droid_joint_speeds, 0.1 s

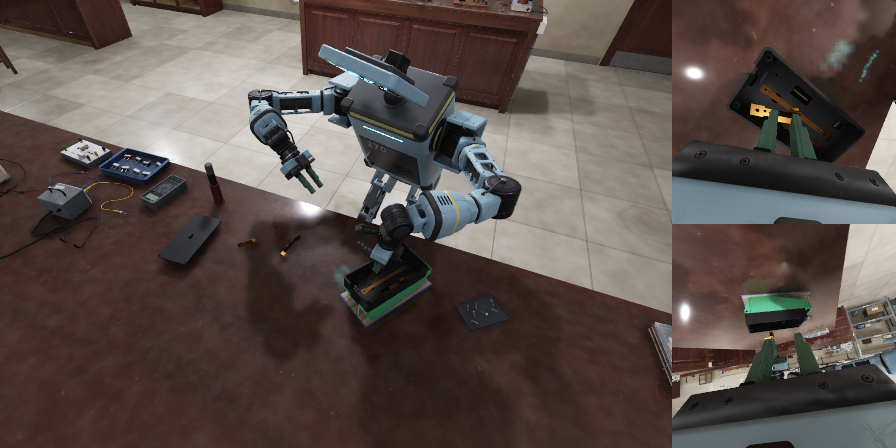R joints 121 48 -85 109 -58 51 -37, 486 -61 260, 0 79 -62, -100 0 1, 30. L joints 129 44 -98 84 -76 84 -44, 582 262 185, 0 -14 -99, -99 -12 2, 17. Torso joints 377. Base. Camera 1165 532 1009, -56 -41 -72, -61 79 1

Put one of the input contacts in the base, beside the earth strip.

[-0.08, 0.00, -0.03, -0.01, -0.01, -0.04, -0.05, 0.73, -0.02, -0.08, -0.20, -0.17, -0.18, -0.02, -1.17, 1.00, 0.027, 0.000, 0.000, 0.00]
